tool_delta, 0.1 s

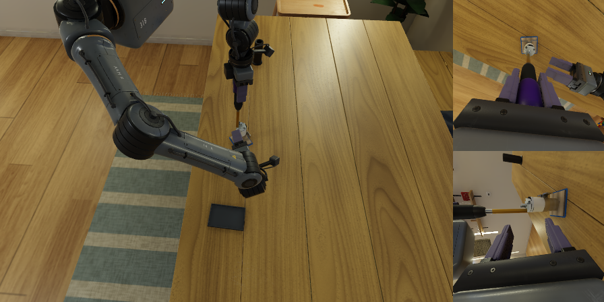R 42 808 614, -13 31 94, 31 92 -26, 60. L 40 669 697, 0 100 0, 24 0 -97, 35. Base. Camera 918, 0 81 58, 100 0 0

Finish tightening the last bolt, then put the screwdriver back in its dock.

R500500500500500500500 L500500507500500501491 B500500500
